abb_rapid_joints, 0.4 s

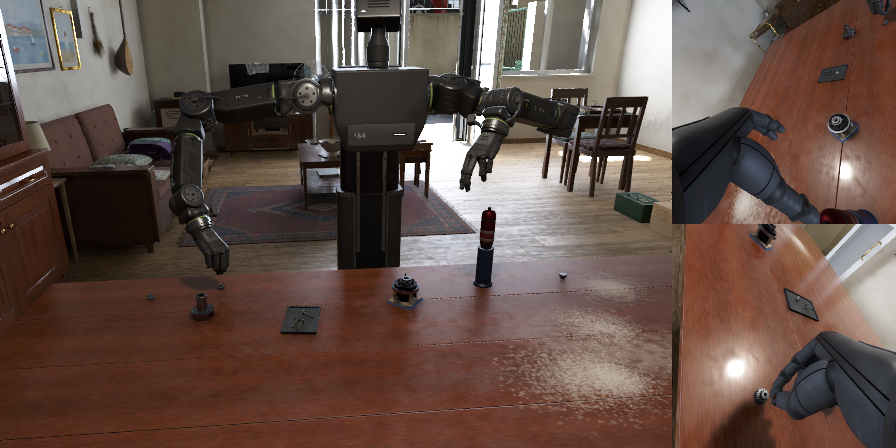R joints 9 88 -51 91 139 -29 -84, 374 -455 45, 0 0 -100, 71 70 0, 0, tips 13 32 102, 15 39 101, 5 36 60, -8 34 53, -18 33 48. L joints 61 64 -55 128 76 -68 15, 445 168 279, 0 0 -100, -71 71 0, 81, tips 13 10 103, 20 -89 104, 5 -90 105, -8 -33 56, -18 -33 50. Torso joints 750. Base. Camera 1563 -251 582, -94 8 -33, 8 100 -1
T_ROB_R: MoveAbsJ [9.0,87.6,-50.6,91.1,138.7,-29.3,-83.9], vmax, fine, tool0;
T_ROB_R: g_MoveTo 0.0;
T_ROB_R: Set_thumb [13.4,32.0,101.6];
T_ROB_R: Set_index [15.4,39.0,100.6];
T_ROB_R: Set_middle [5.1,36.3,59.7];
T_ROB_R: Set_ring [-8.5,33.6,53.0];
T_ROB_R: Set_little [-17.9,33.1,48.3];
T_ROB_L: MoveAbsJ [60.6,64.2,-55.1,127.8,75.7,-67.7,14.9], vmax, fine, tool0;
T_ROB_L: g_MoveTo 80.6;
T_ROB_L: Set_thumb [12.7,10.3,103.2];
T_ROB_L: Set_index [20.1,-89.4,103.8];
T_ROB_L: Set_middle [5.1,-89.6,104.9];
T_ROB_L: Set_ring [-8.3,-33.4,55.6];
T_ROB_L: Set_little [-18.1,-32.8,49.6];
Set_torso [749.6];
Set_base [0.0,0.0,0.0];

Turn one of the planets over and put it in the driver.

T_ROB_R: MoveAbsJ [8.9,87.2,-50.6,90.7,138.8,-29.4,-84.2], vmax, fine, tool0;
T_ROB_R: g_MoveTo 6.4;
T_ROB_R: Set_thumb [12.7,25.6,104.5];
T_ROB_R: Set_index [12.7,53.2,105.7];
T_ROB_R: Set_middle [5.1,36.3,61.7];
T_ROB_R: Set_ring [-8.5,33.6,55.0];
T_ROB_R: Set_little [-17.9,33.1,49.4];
T_ROB_L: g_MoveTo 80.0;
T_ROB_L: Set_thumb [12.7,10.1,103.3];
T_ROB_L: Set_index [19.3,-88.8,104.1];
T_ROB_L: Set_middle [5.0,-89.8,104.9];
T_ROB_L: Set_ring [-8.3,-33.9,55.2];
T_ROB_L: Set_little [-18.0,-32.8,49.6];
Set_base [-0.1,-0.2,0.0];
